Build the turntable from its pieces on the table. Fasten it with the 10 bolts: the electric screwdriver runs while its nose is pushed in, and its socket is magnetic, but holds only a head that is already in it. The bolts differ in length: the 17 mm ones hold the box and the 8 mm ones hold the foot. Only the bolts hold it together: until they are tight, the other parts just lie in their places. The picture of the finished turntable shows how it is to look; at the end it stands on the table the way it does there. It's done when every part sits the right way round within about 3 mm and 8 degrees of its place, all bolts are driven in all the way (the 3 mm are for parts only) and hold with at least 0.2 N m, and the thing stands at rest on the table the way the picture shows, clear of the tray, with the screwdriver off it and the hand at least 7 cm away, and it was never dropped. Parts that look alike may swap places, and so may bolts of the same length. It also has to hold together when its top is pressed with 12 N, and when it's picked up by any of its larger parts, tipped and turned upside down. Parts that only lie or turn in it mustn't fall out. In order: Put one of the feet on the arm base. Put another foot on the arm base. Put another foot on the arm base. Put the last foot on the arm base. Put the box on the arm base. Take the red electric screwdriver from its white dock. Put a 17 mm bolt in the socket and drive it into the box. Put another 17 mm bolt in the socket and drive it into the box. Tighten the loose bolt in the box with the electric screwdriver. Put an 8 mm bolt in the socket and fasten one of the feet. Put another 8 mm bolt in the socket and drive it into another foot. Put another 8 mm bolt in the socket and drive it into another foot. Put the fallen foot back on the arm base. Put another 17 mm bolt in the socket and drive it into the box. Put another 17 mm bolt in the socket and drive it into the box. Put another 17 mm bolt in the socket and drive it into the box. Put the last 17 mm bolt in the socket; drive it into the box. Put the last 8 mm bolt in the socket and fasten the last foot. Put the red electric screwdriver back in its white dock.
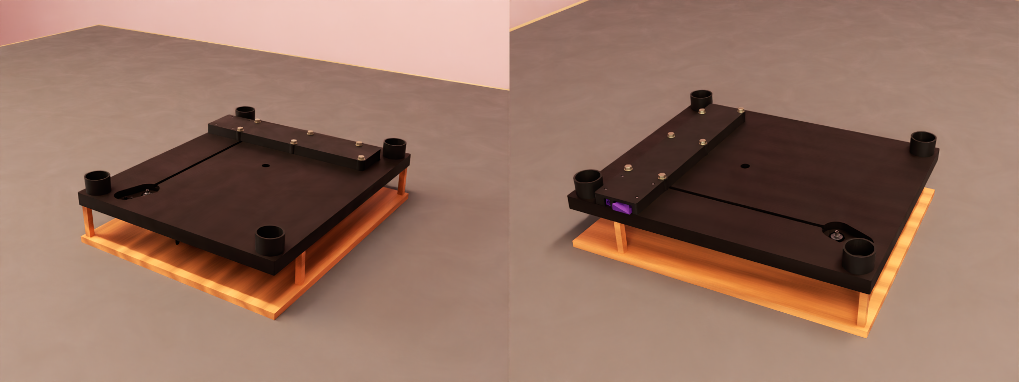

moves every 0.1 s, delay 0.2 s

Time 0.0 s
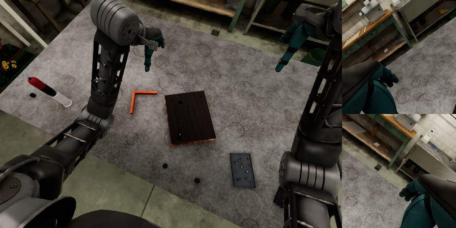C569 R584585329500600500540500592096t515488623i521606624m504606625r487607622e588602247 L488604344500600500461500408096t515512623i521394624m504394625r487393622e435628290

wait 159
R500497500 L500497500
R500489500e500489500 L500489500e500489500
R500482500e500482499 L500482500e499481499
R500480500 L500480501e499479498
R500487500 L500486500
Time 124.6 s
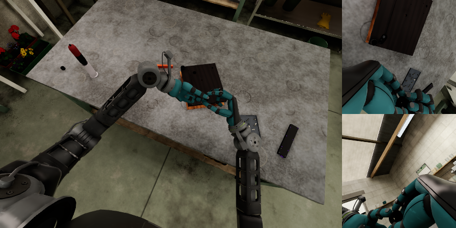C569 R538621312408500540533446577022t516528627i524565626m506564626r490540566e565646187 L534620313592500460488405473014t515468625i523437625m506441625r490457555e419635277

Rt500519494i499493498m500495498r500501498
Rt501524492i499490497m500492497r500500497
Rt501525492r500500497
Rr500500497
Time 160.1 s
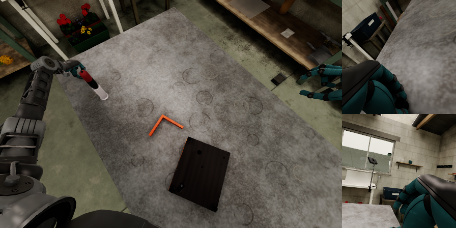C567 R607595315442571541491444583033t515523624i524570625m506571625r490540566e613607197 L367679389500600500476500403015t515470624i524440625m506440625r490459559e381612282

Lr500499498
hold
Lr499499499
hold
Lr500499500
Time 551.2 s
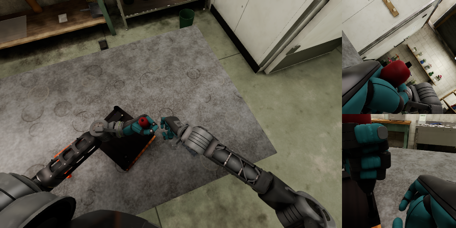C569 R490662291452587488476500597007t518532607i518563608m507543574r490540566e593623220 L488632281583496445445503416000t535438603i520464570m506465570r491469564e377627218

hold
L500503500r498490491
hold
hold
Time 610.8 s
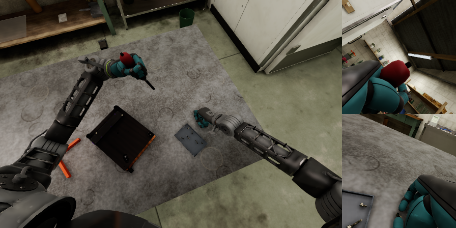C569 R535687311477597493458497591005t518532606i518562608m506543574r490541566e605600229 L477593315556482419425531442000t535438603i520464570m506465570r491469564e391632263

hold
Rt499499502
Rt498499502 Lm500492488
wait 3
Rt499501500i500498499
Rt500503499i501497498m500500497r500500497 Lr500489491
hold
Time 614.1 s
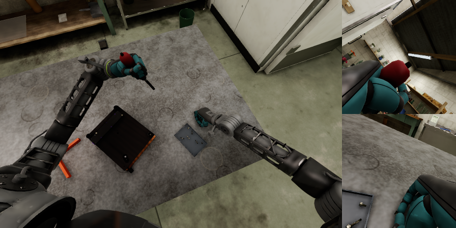C569 R535687311477597493458497591000t518539604i519555606m507544566r490542559e605600229 L477593315556482419425531442000t535438603i520464570m506465570r491469564e391632264

Rt500501500
Ri500499500
hold
Ri500499500
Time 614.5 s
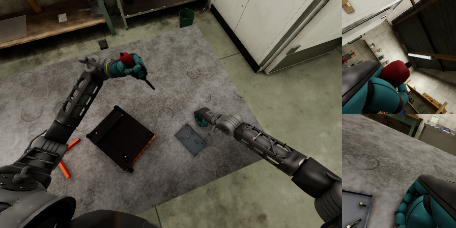C569 R535687311477597493458497591000t518540605i519554607m507544566r490542559e605600229 L477593315556482419425531442000t535438603i519464570m506465570r491469564e391632263

Rt500501500
hold
hold
R500500500i500498499
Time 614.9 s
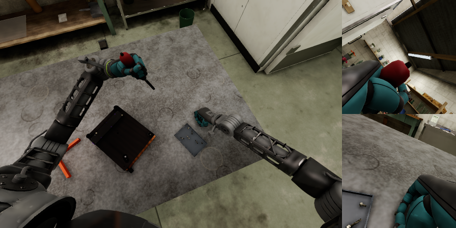C569 R535687311477597493458497591000t518540605i519554607m507544566r490542559e605600229 L477593315556482419425531442000t535438603i519464570m506465570r491469564e391632263

Li502490486
Rt500503499
Rt501504498i501496498m500500498r500501499
R501499500r500501498
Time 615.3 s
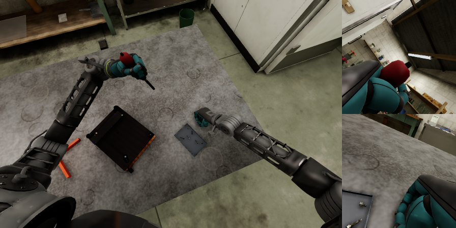C569 R536687311477597493458497591000t518540605i519554607m507544566r490542559e605600229 L477593315556482419425531442000t535438603i520464570m506465570r491469564e391632263

R500497500t501505498m500501498
R500496501m500501498r500501498
R500495501i500495498
R500494500
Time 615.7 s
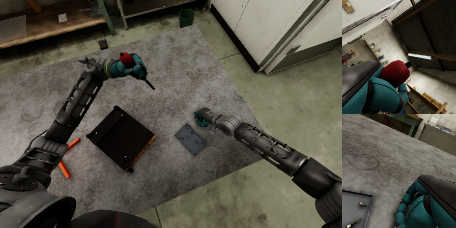C569 R536686311477597493458497591000t518541605i519554607m507544564r490543557e606600228 L477593315556482419425531442000t535438603i520464570m506465570r491469564e391632263

R500493500
R500493501
R500495501
hold
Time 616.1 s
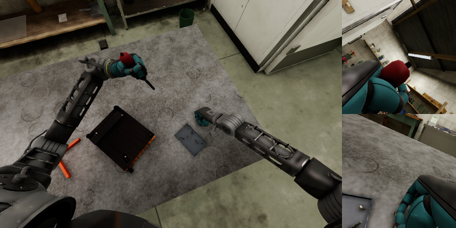C569 R536684311477597493458497591000t518541606i519553607m507545563r490543556e606599228 L477593315556482419425531442000t535438603i520464570m506465570r491469564e391632263

Lm500491489
hold
hold
Lr499490490
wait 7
Rt500505497
Lr499490491
hold
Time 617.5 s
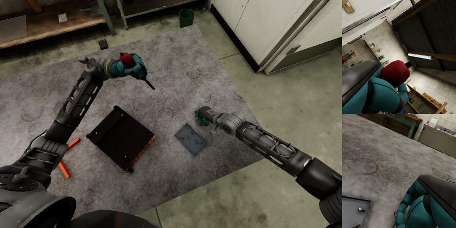C569 R536683311477597493458497591000t518541606i519553607m507545563r490543556e607598228 L477593315556482419425531442000t535438603i520464570m505465570r491469564e391632263

hold
hold
hold
hold
Lm500492488
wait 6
Lr500490491
hold
R500493500
R500482501
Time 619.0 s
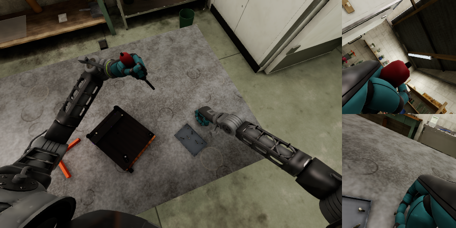C569 R536683311477597493458497591000t518541606i519553607m507545563r490543556e607598228 L477593315556482419425531442000t535438603i520464570m505465569r491469564e391632263

R501476499498501505500 L505501495501500500500
R503477495496502511500 L513504487502500498500
R505483491494502514500 L522507477502500497500
R505488489494502516500e508503485 L529509471502500496500
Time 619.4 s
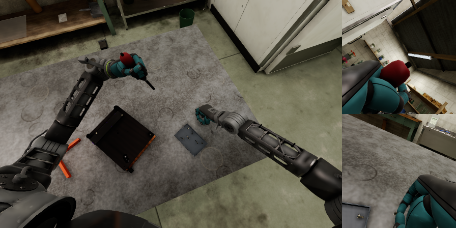C569 R535677311474596492459497591000t518541606i519553607m507545563r490543556e609596227 L477593314556483419425531442000t535438603i520464570m505465569r491469564e391632263

R504491491494502517500 L533511468503500496500
R504491492494502517500 L534511468503499496500
R504491491494502517500 L534511469503499496500r499490491e516511483
R504491491494503517500 L533511470503500496500m500491489
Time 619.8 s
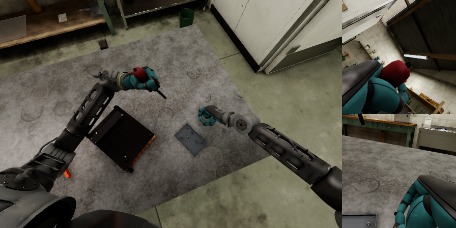C569 R536670307453587485463496593000t518541606i519553607m507545563r490543556e612597220 L489597303555482418427537443000t535438603i520464570m505465569r491469564e396638257

R505491491495503517500 L533511470503500496500
R505491491495502517500 L534511469503499495500
R505492490495502517500 L535512468504499495500
R503492490495502517500 L535512468504500496500e520508486
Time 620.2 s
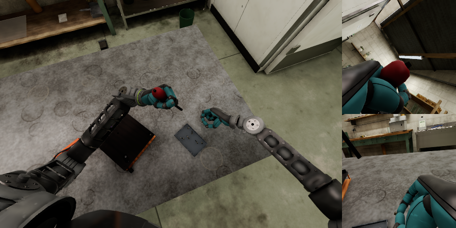C569 R537666303433571481467495594000t518541606i519553607m507545563r490543556e612604212 L503602290554480418430544444000t535438603i520464570m505465570r491469564e404643250

R502493490496503517500 L532513473503500497500
R503492490496503518500 L528513481502500498500i501490486
R503494491496502515500 L520513490
R503496494497501512500e494513490 L511512497
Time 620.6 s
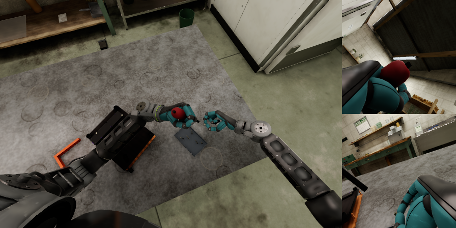C569 R538661298417551479472494596000t518541606i519553607m507545563r490543556e611610205 L518607277553480417434551445000t535438603i520464570m505465570r491469564e414647243

R501498498499501507500 L504509501501499500500
hold
R500499500500500501500 L500500500501500500500
hold
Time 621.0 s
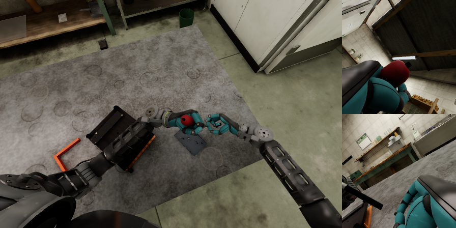C569 R539659296408535479476493597000t517541606i519553607m507545563r490543556e609615201 L524612274553480418434552445000t535438603i519464570m505465570r491469564e418648241

hold
R499500500
hold
hold
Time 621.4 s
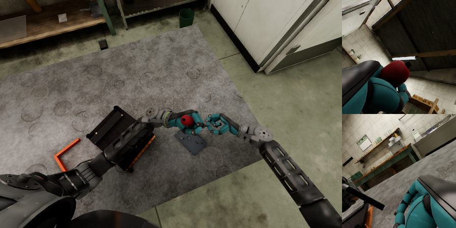C569 R539658296408534479476493597000t518541606i519553607m507545563r490543556e609615200 L524613274553480418435552445000t535438603i519464570m505465570r491469564e419648241

Li502490486
hold
hold
Ri501496498
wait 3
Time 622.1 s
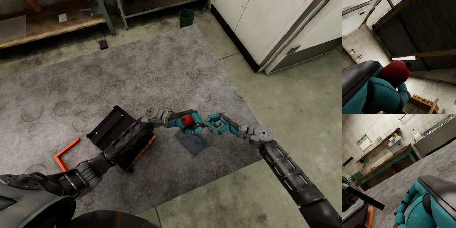C569 R539658295408534479476493597000t518541606i519553607m507545563r490543556e609615201 L524613274553480418434552445000t535438603i520464570m505465570r491469564e419648241

hold
hold
Lm501492488
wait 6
Lm500491489r499490491
hold
hold
Rt501505497
hold
hold
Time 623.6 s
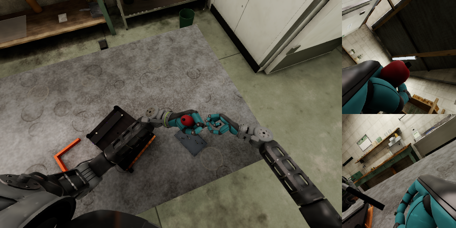C569 R539658295408534479476493597000t517541606i519553607m507545563r490543556e609615201 L524613274553480418434552445000t535438603i520464570m506465570r491469564e419648241

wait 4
Lm499492489
hold
R500500500498497500500
R499499500496494499500
R499499502494491499500
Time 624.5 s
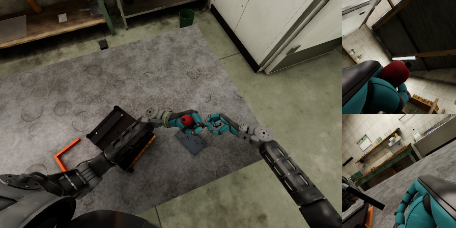C569 R539658295408534479476493597000t518541606i519553607m507545563r490543556e609615201 L524613274553480418434552445000t535438603i520464570m505465570r491469564e419648241

R499499502492487499500
R499499502491486499500 Lm501492489
R499499501491486499500
R499499501491486498500
